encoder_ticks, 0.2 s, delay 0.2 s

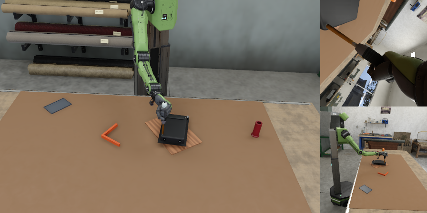R joints 32 9 55 -1 -83, 766 -303 992, 74 -67 -5, 67 74 -4, 0, tips 35 64 103, 20 38 68, 6 37 67, -9 34 61. Torso joints 791. Base. Camera 1845 -794 1953, -73 33 -60, 38 92 4
2410,2148,2678,2033,1107,0,35,64,103,20,38,68,6,37,67,-9,34,61,791,0,0,2048

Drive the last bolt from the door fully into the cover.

2409,2147,2688,2022,1108,0,34,65,102,21,44,58,5,46,58,-10,41,55,791,0,0,2048
